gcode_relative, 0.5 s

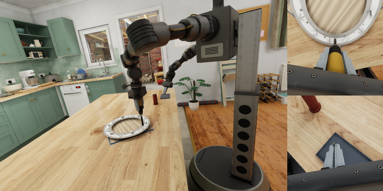R 559 -75 48, 11 60 -79, 99 -17 1, 2. L 358 510 147, 0 0 -100, 0 -100 0, 30. Base. Camera -186 1061 440, 65 -71 -28, -76 -63 -15

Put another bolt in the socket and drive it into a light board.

T1 G91 G1 X0.0 Y0.0 Z0.0 A0.0 B0.0 C0.0 S0.2
T2 G91 G1 X-1.8 Y-1.0 Z-1.9 A0.0 B0.0 C0.0 S1.3
